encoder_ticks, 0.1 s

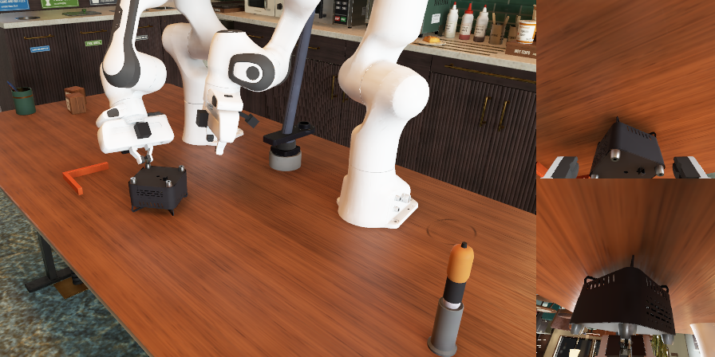R joints 20 9 12 149 99 27 -152, 420 -109 864, 9 61 -78, -100 3 -9, 8. L joints 19 -8 39 161 -1 17 38, 287 28 915, 16 -7 -99, 38 93 0, 80. Camera 975 980 1368, -61 -66 -43, -74 67 1
2278,2149,2183,3744,3170,2355,319,8,2262,1952,2496,3880,2031,2245,2476,80

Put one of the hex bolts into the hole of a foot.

2277,2153,2182,3742,3174,2356,313,20,2262,1952,2496,3880,2032,2245,2475,80
